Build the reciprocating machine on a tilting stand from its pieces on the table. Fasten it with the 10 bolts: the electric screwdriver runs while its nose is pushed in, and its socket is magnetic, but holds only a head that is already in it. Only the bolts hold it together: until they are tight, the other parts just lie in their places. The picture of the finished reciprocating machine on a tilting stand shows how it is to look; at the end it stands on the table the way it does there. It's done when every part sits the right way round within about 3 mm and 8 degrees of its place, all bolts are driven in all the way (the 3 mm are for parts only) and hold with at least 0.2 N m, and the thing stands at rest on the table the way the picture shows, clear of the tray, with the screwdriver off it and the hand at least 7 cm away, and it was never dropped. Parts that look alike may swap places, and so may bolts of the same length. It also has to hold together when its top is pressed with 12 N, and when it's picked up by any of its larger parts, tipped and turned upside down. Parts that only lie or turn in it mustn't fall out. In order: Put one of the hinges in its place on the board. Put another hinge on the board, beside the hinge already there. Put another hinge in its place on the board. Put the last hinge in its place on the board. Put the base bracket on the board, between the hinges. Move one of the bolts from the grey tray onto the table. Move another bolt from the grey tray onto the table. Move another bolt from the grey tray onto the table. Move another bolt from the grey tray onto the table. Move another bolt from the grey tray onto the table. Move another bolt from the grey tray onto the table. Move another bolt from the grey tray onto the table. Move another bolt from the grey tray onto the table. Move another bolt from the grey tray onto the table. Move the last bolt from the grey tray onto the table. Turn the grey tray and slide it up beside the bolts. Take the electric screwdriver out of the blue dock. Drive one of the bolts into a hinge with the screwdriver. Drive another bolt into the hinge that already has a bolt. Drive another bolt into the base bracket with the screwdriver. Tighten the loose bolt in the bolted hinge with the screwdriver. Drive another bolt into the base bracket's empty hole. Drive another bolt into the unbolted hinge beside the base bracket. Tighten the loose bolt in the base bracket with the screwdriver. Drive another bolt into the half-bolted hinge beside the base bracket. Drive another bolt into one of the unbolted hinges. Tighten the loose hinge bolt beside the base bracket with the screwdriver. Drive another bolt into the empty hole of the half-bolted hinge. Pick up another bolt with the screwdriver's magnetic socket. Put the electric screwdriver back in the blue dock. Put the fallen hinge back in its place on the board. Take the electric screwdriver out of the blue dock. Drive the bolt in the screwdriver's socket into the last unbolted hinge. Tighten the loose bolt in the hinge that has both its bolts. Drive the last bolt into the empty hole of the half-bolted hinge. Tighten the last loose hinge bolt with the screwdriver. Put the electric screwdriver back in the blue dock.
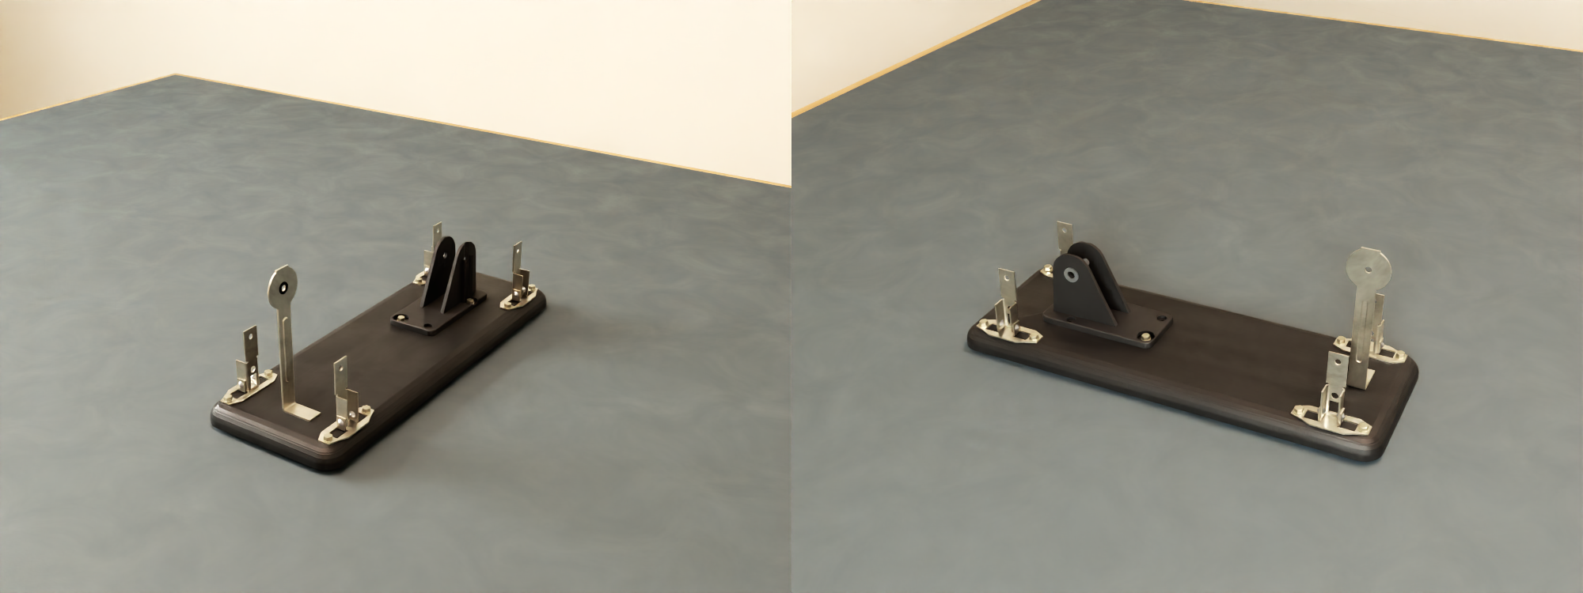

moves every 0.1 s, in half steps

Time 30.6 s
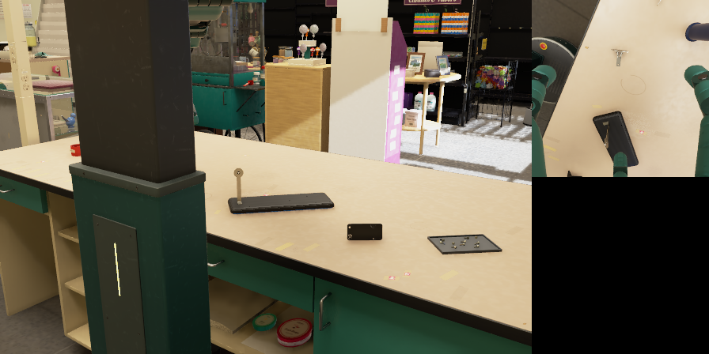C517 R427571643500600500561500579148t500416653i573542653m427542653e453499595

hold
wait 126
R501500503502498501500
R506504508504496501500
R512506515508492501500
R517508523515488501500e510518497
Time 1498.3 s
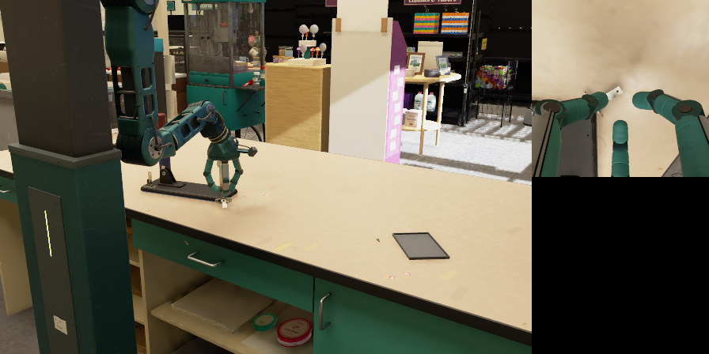C517 R469619624499600500423499436033t500475652i521512652m479512652e427570555

hold
hold
hold
hold
hold
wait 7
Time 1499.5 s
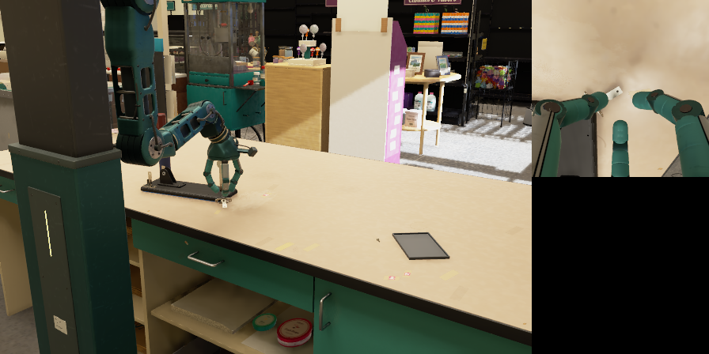C517 R469619624499600500423499436033t500475652i521512652m479512652e427570555

hold
hold
hold
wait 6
R500498500
R497484501500502500500
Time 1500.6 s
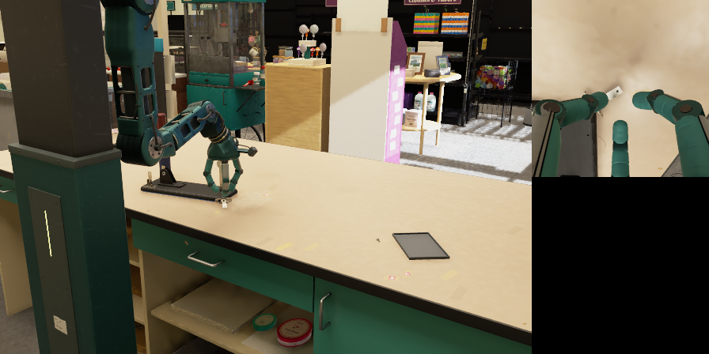C517 R469619624499600500423499437033t500475652i521512652m479512652e427570555

R493466502500506500500
R481470506500518500500
R469488510500528500500
R463498514500534500500
R463500514500536500500
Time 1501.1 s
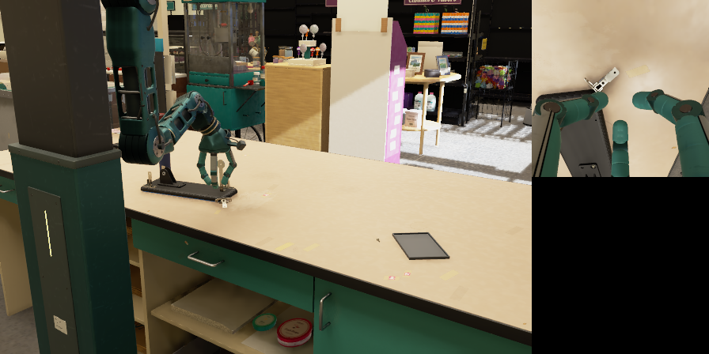C517 R463614627500600501411500455033t500475652i521512652m479512652e427570556

R461500514500538500500
R461500514500538500500
R463506514500536500500
R466516513499532502500
R476530508499522502500
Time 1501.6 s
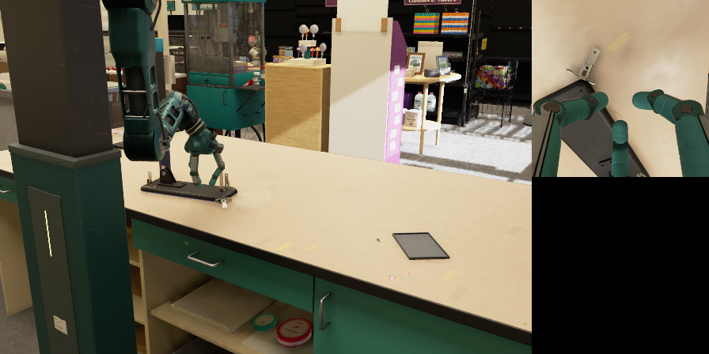C517 R453617630500600501401500486033t500475652i521512652m479512652e428570562

R488542504
R497532501
hold
hold
hold
hold
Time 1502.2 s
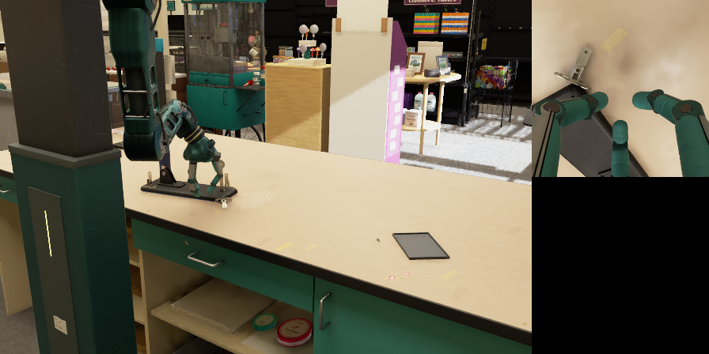C517 R452622630500600501401500487033t500475652i521512652m479512653e428570562

hold
hold
hold
hold
hold
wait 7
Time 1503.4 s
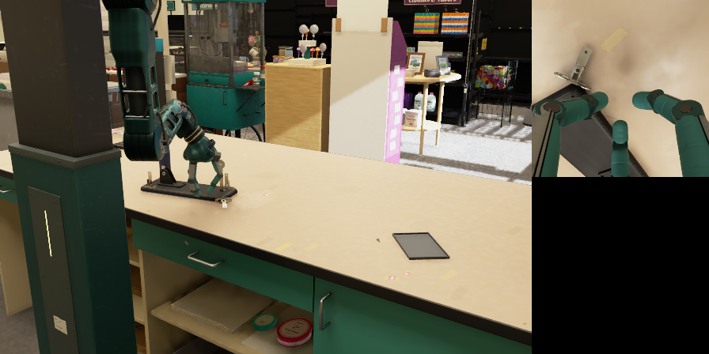C517 R452622630500600501401500487033t500475652i521512652m479512652e428570562

hold
hold
hold
hold
hold
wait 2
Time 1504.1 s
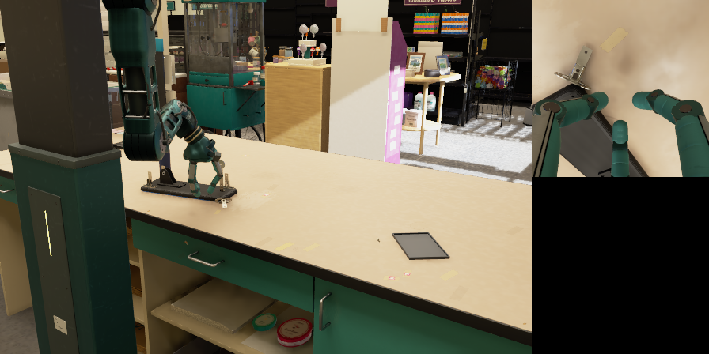C517 R452622630500600501401500487033t500475652i521512652m479512652e428570562

hold
hold
hold
hold
hold
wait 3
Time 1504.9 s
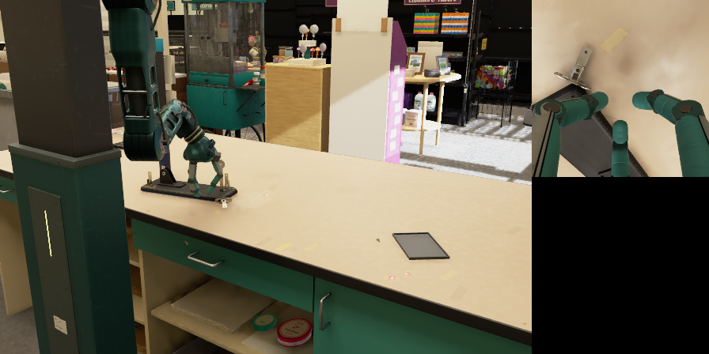C517 R452622630500600501401500487033t500475652i521512652m479512652e428570562

hold
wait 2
R505500498500496500500
R514498496500488500500
R524498493500478500500
R532496488500470500500
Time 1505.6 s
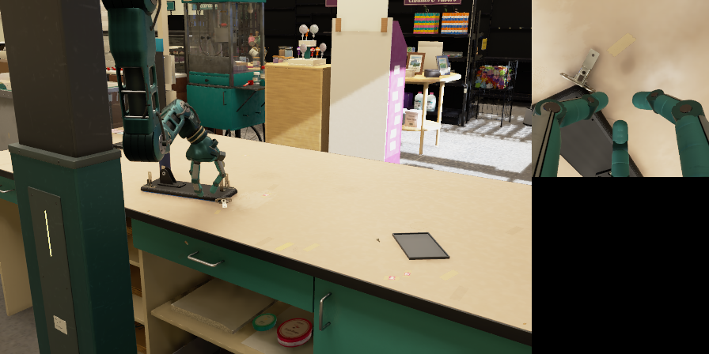C517 R455621630499600501402499479033t500475652i521512652m479512653e428570561

R539494486500464500500
R541494487501462498500
R541494485501462498500
R541494487500464500500
R536496489500468500500
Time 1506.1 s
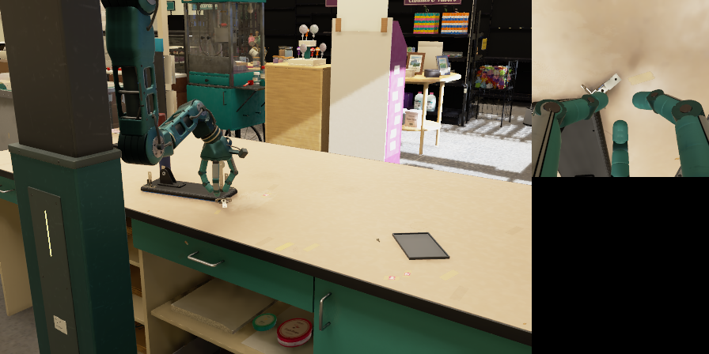C517 R466620626499600500415499447033t500475652i521512652m479512652e427570556

R527496490500476500500
R517496493501484498500
R508498496
R501500498500498500500
hold
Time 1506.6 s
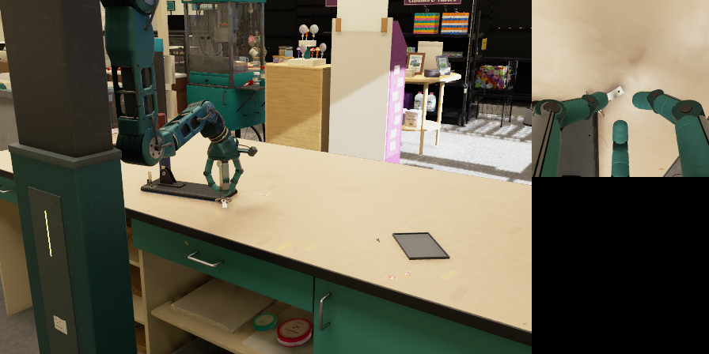C517 R470619625500600500422500437033t500475652i521512652m479512652e427570555

hold
hold
hold
hold
hold
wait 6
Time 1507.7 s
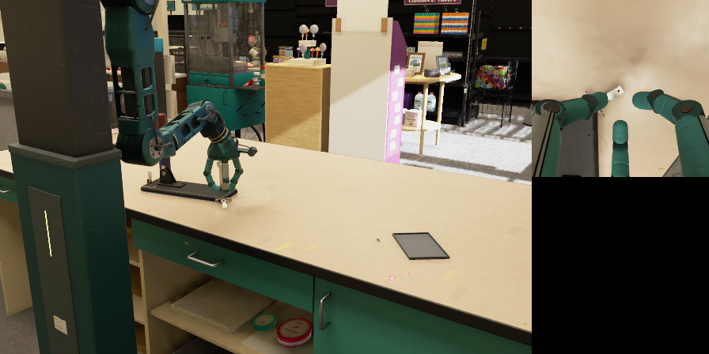C517 R470619625499600500423500437033t500475652i521512652m479512652e427570555

hold
hold
hold
hold
hold
hold
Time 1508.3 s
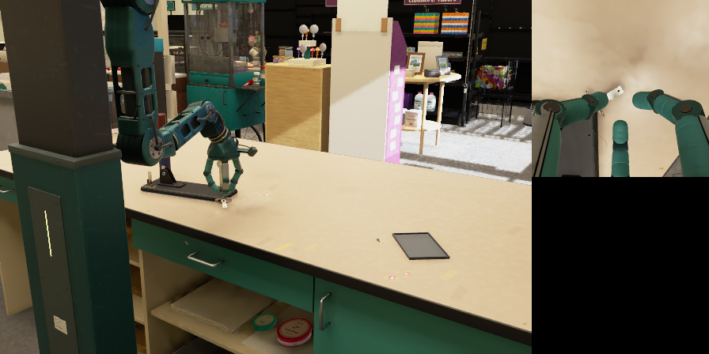C517 R469619625499600500423500437033t500475652i521512652m479512652e427570555

hold
hold
hold
hold
hold
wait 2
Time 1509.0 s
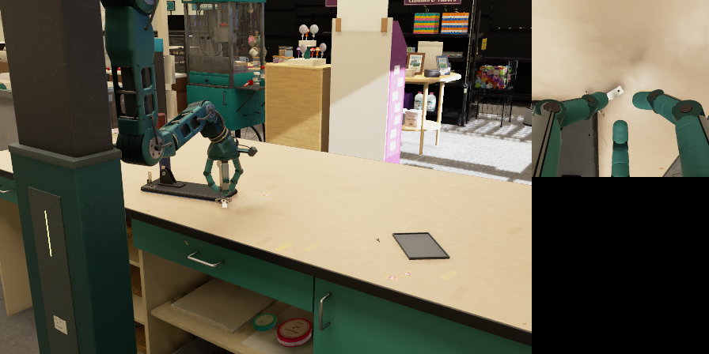C517 R469619625499600500423500437033t500475652i521512652m479512652e427570555

R500508500
R500524500
R498538499
R498544499
R498542499
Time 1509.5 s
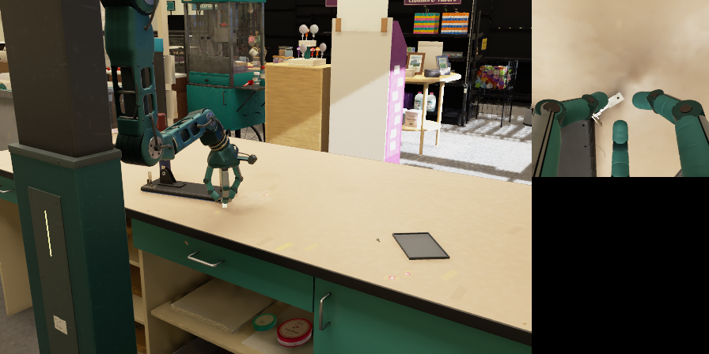C517 R469626625499600500423499437033t500475652i521512652m479512652e427570554

R500534500
R500522500
hold
R500502500
Rt500502500i498499500m502499500
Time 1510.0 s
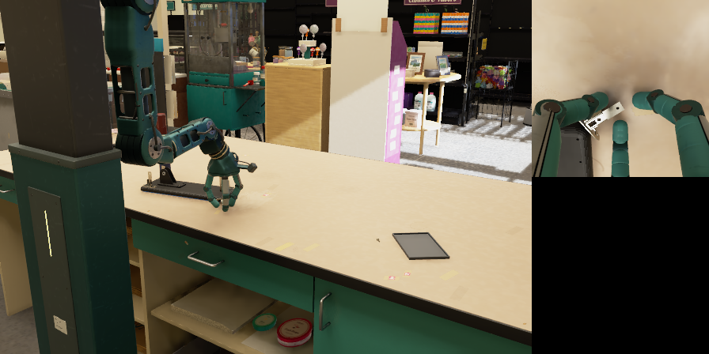C517 R469631625499600500423500437032t500476652i521512652m479512652e427570554

Rt500505500i496498500m504498500
hold
Rt500505500i496498500m504497500
Rt500505500i496498500m504497500
Rt500505500i496498500m504497500
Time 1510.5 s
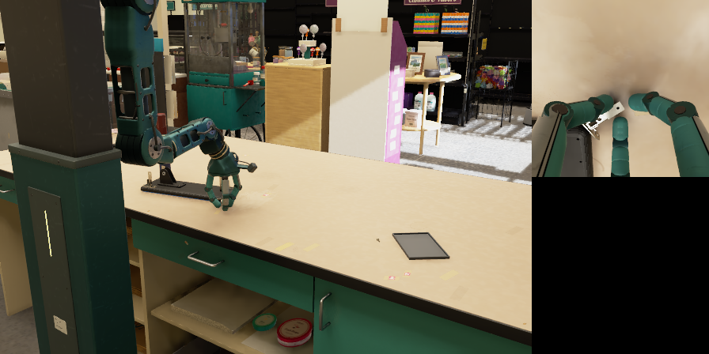C517 R469631625499600501423500437020t500483652i516509652m484509653e427570554

Rt500505500i496498500m504497500
Rt500505500i496498500m504497500
Rt500505500i496498500m505497500
Rt500499500i496498500m501500500
Rt500498500i496498500
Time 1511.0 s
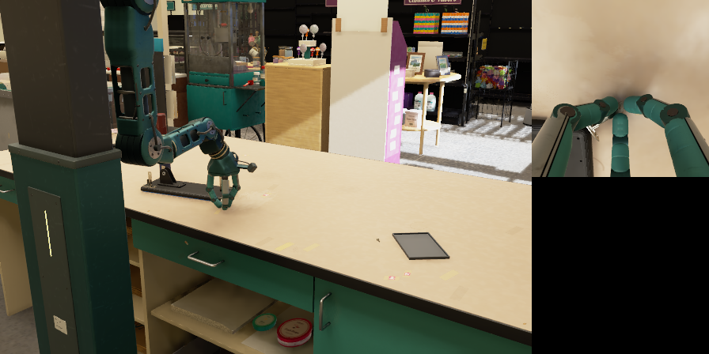C517 R469631625499600501423500437011t500487653i511506653m487507653e427570554

R506504496i496497500
R518502491i496497500
R527502488i496498500
R529502489m501499500
R529502489t500507497i493496495m509495495
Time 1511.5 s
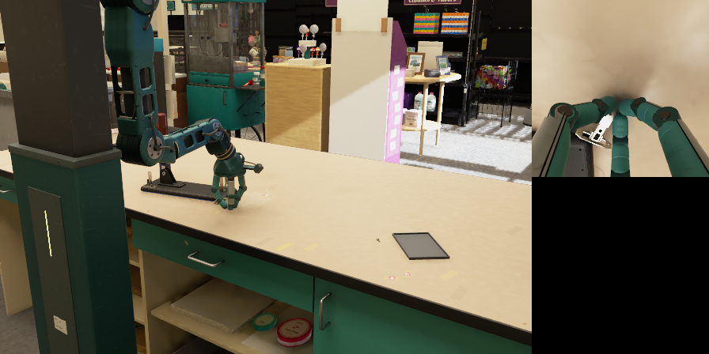C517 R474631623499600501422500437007t500486652i506503652m487508653e427570555

R530500487t500515492i483490487m519489488
R527500488t500523486i475486478m527484479
R527500488t500522486i474485477m526485479
R522500491t500520487
Rm524486480
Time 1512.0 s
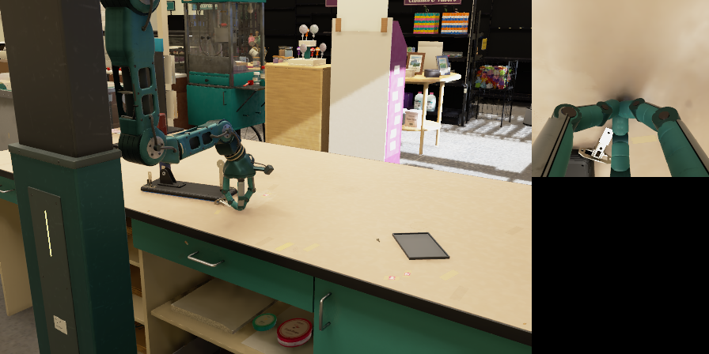C517 R481631620499600500422499437000t500492650i503502650m493504649e428570556

R503498499
hold
R500500500
hold
hold
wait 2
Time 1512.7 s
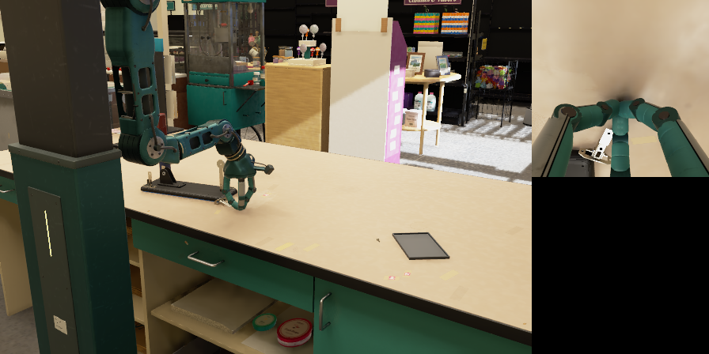C517 R481631620499600500423500437000t500492650i503502650m493504649e428570556

hold
hold
hold
hold
hold
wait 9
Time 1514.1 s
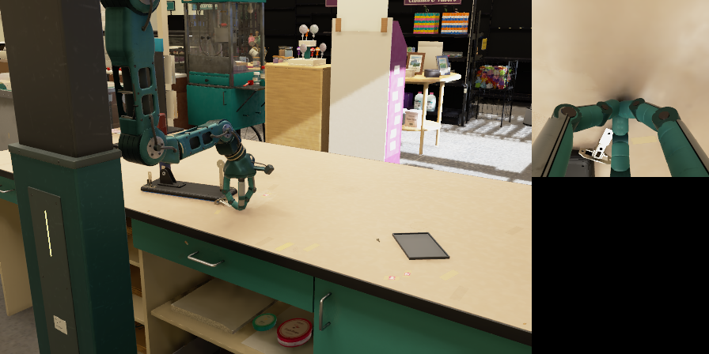C517 R481631620499600500423500437000t500492650i503502650m493504649e428570556

hold
hold
hold
hold
hold
hold
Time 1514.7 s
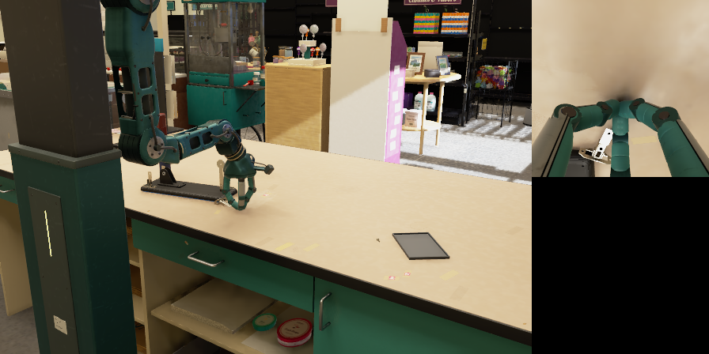C517 R481631620499600500423500437000t500492650i503502650m493504649e428570556

hold
hold
hold
hold
hold
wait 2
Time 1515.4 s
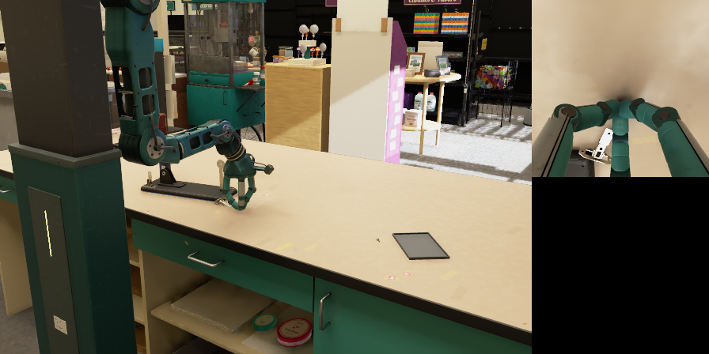C517 R481631620499600500423500437000t500492650i503502650m493504649e428570556

hold
hold
hold
hold
hold
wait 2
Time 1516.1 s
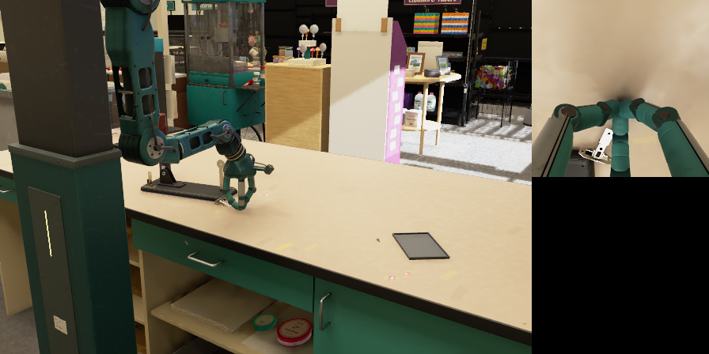C517 R481631620499600500423500437000t500492650i503502650m493504649e428570556

hold
hold
hold
hold
hold
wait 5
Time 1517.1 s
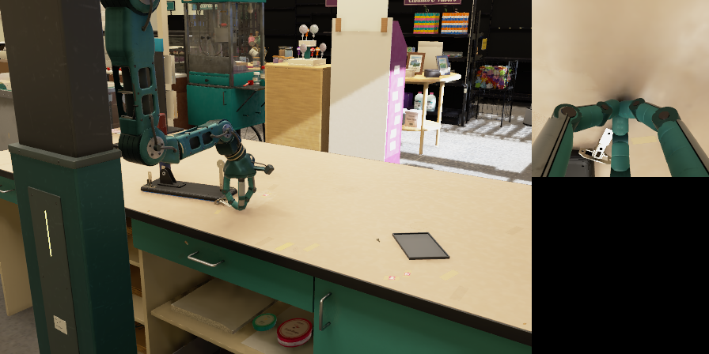C517 R481631620499600500423500437000t500492650i503502650m493504649e428570556

hold
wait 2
Rt500515491i480488483m519489485
Rt500501498i496498495m505497496
Rt500487502i513508501m490506502
Rt500484502i517510502m486508503
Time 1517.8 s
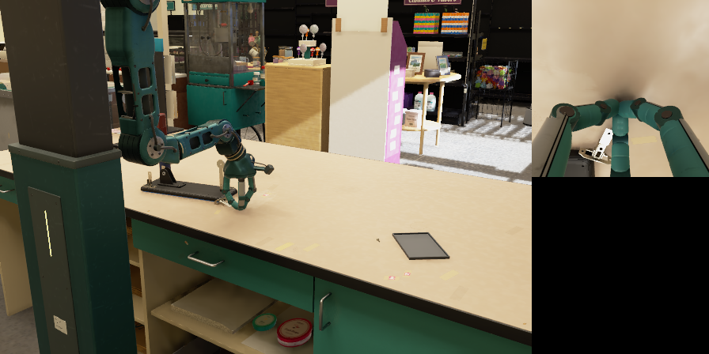C517 R481631620499600500423500437000t500491650i504503650m492504649e428570556

hold
Ri509505502
hold
hold
R500484500
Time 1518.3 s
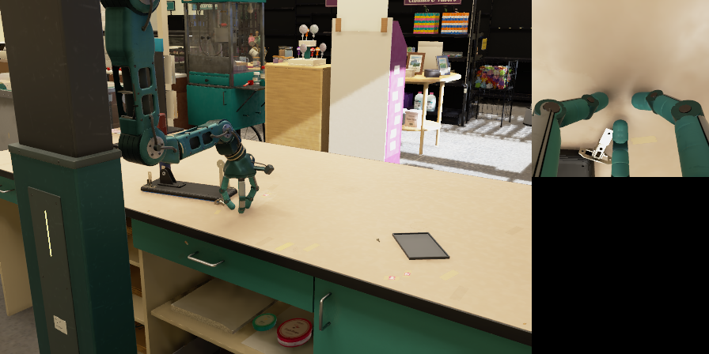C517 R481631620499600500423500437031t500476652i520512652m479512652e428570556

R499462502
R490450509
R481446519t500498500i502501500m498501500
R475452527t500493500i507504500m493504500
R475464529t500488500i511507500m489506500
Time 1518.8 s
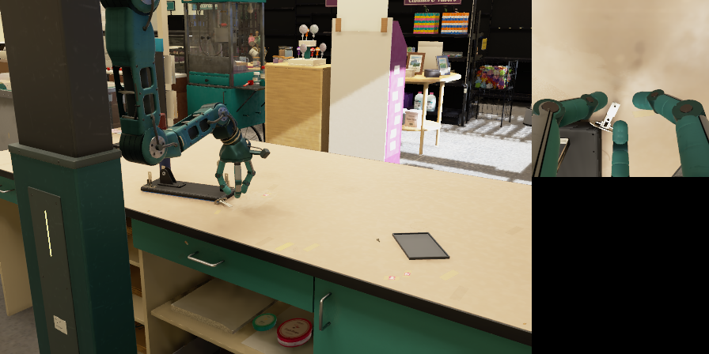C517 R478619624500600501423500437036t500473652i522513652m477513652e428570557

R482480521t500484500i515508500m486508500
Rm489507500
Rt500493500
Ri503502500
R500500500
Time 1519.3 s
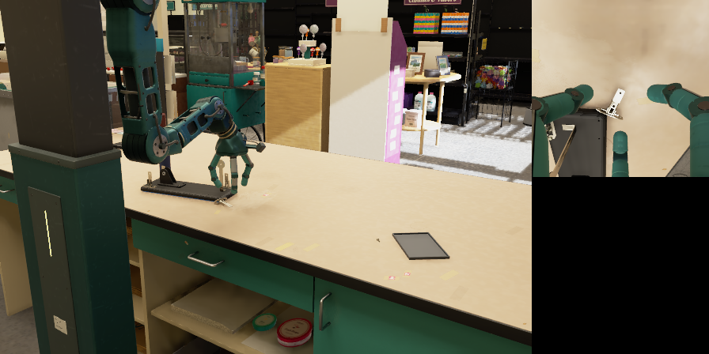C517 R475617626499600500423500437068t500457652i537521652m463521652e429570559

hold
hold
hold
hold
hold
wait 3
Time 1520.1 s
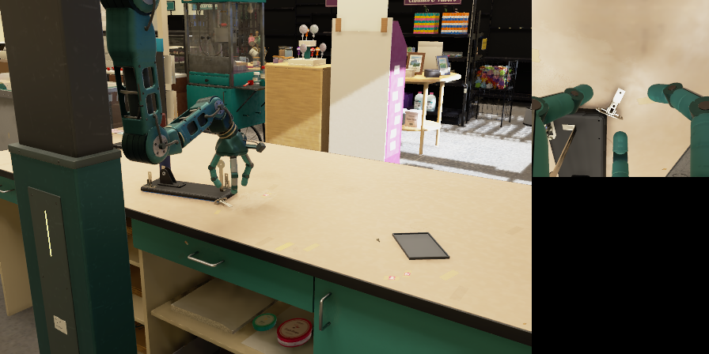C517 R475617626499600500423500437069t500457652i537521652m463522652e429570559

hold
hold
hold
hold
hold
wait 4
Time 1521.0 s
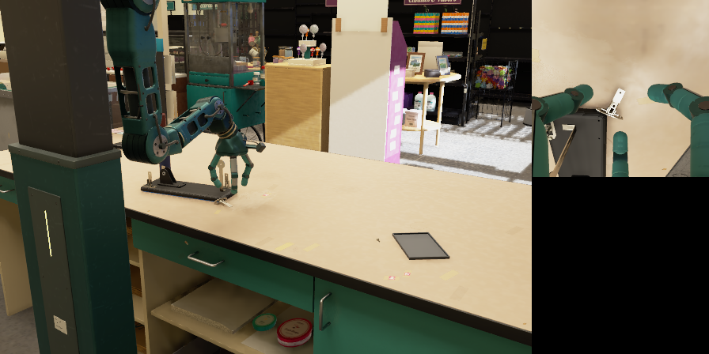C517 R475617626499600500423500437069t500457652i537521652m463522652e429570559

hold
hold
hold
hold
hold
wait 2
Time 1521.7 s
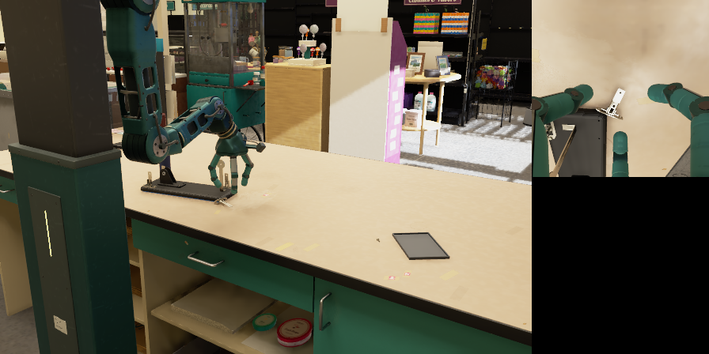C517 R475617626499600500423500437069t500457652i537521652m463522652e429570559

hold
hold
hold
hold
hold
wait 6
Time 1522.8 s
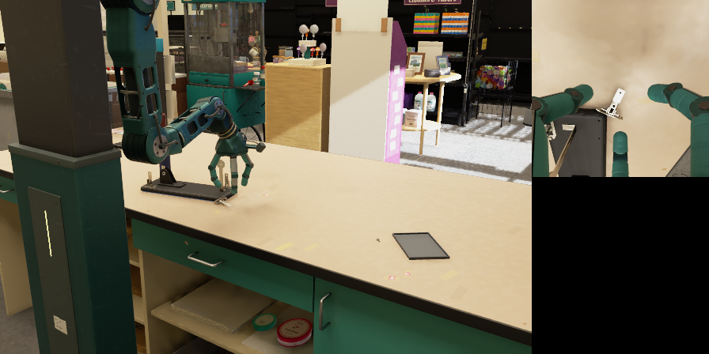C517 R475617626499600500423500437069t500457652i537521652m463522652e429570559

hold
hold
hold
hold
hold
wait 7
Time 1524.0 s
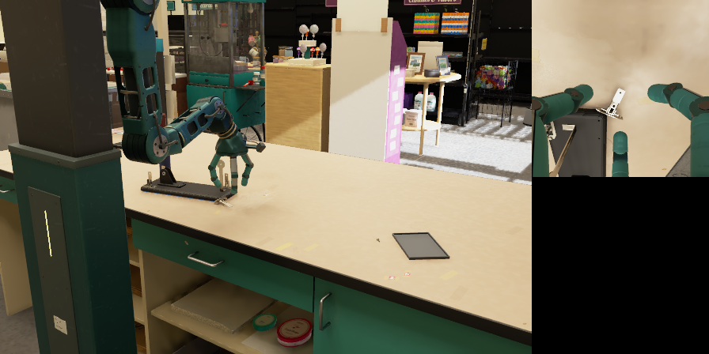C517 R475617626499600500423500437069t500457652i537521652m463522652e429570559

hold
hold
hold
hold
hold
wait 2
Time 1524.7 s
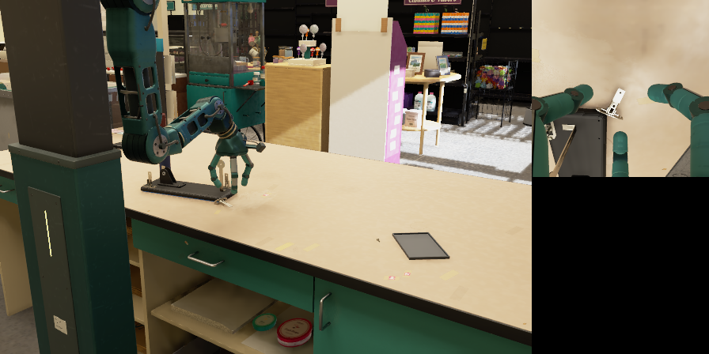C517 R475617626499600500423500437069t500457652i537521652m463522652e429570559

hold
hold
hold
hold
hold
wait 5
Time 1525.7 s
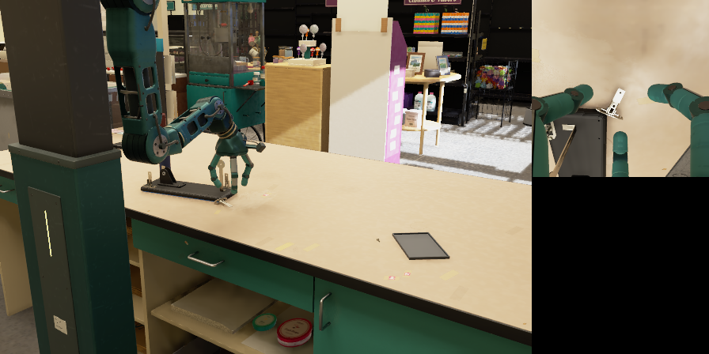C517 R475617626499600500423500437069t500457652i537521652m463522652e429570559

hold
hold
hold
hold
hold
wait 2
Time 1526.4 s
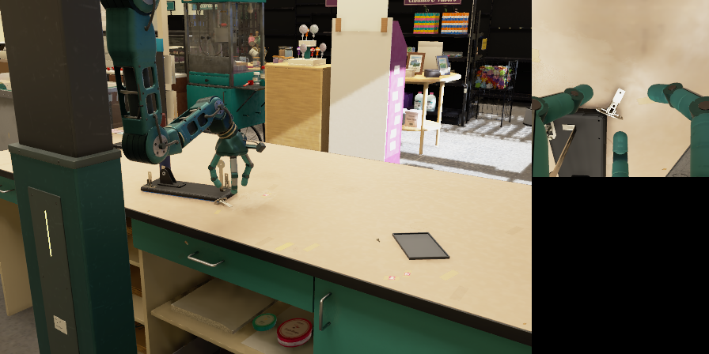C517 R475617626499600500423500437069t500457652i537521652m463522652e429570559

hold
hold
hold
hold
hold
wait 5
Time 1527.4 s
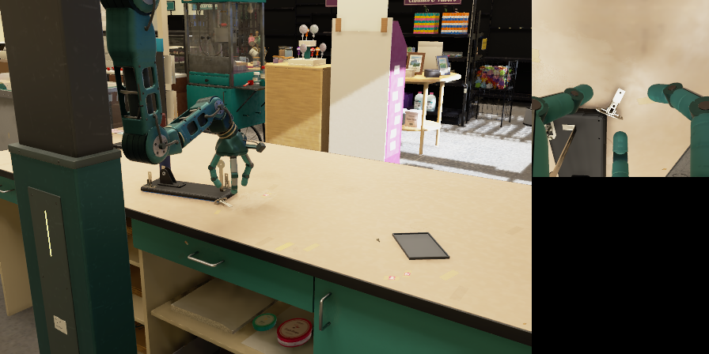C517 R475617626499600500423500437069t500457652i537521652m463522652e429570559

hold
hold
hold
hold
hold
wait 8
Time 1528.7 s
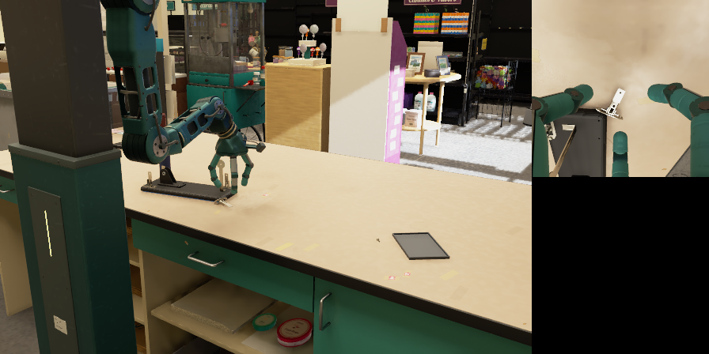C517 R475617626499600500423500437069t500457652i537521652m463522652e429570559

hold
hold
hold
hold
hold
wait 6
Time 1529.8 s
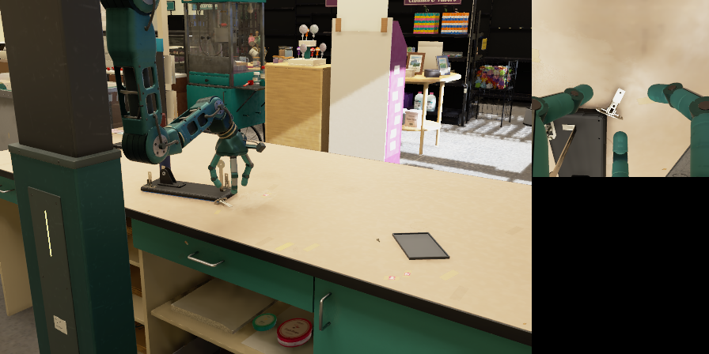C517 R475617626499600500423500437069t500457652i537521652m463522652e429570559

R500500500500502500500t500501500i499499500m501499500
R497502501502508501500t500507500i494497500m506496500
R497502501501514503500t500512500i490494500m510494500
R495504502501524504500t500512500i490494500m510494500
R494506504502532507500t500512500i490494500m510494500
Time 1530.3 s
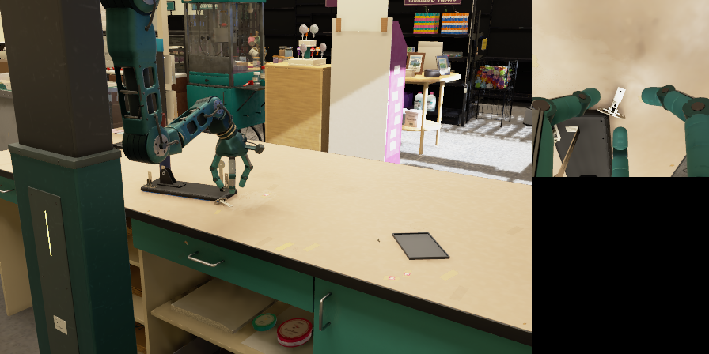C517 R475617626498600501416499445050t500468652i529517652m471517652e429570559

R492508504504536508500t500512500i490494500m510494500
R490508503502536507500t500512500i490494500m510494500
R490508503502536507500t500512500i490494500m511494500
R492508504502536507500t500505500i490494500m510494500
R492508504504536508500t500505500i496497500m505497500
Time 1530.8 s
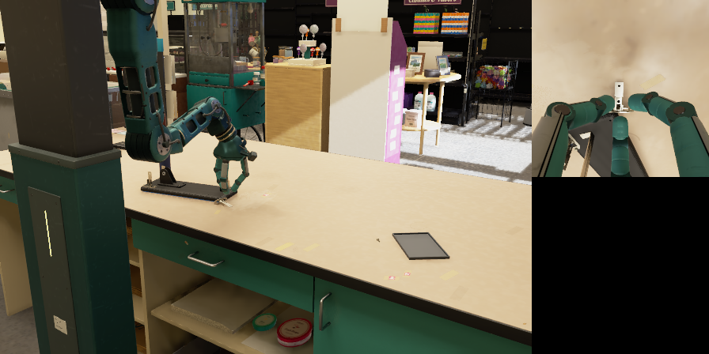C517 R472620627492600505403493476017t500485652i515509653m485509653e430570562

R492508504504538508500t500501500i498499500
R493508502501538509500t500505498i495497497m505497497
R492508504501536509500t500509496i489494494m511494494
R492508504502536507500t500512495i486492492m514492492
R492508504502534507500t500508496i490494494
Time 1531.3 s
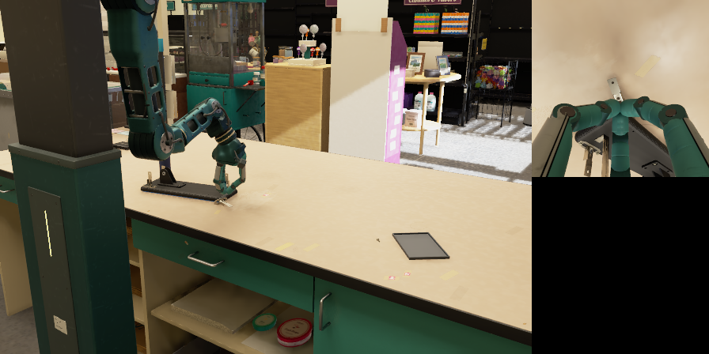C517 R470622628488599512401486510000t500492650i507504649m494504649e431570565

R493506502502528507500t500495502i504502503m495503503
R493504502501522504500m495503503
R497502501501512503500t500496502
hold
R500500500500500500500i501501501
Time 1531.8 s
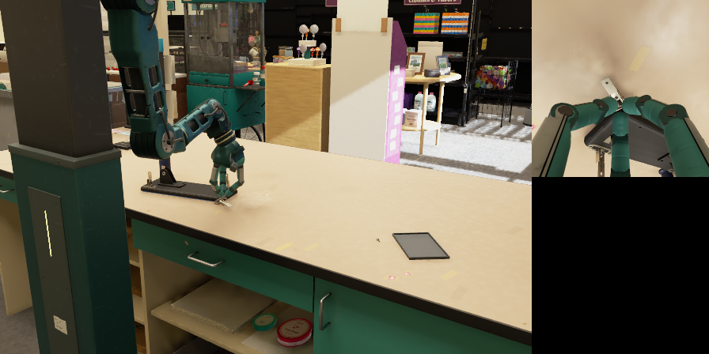C517 R469623629486598515405483526008t500487652i510506652m489506652e432569566

hold
hold
hold
hold
hold
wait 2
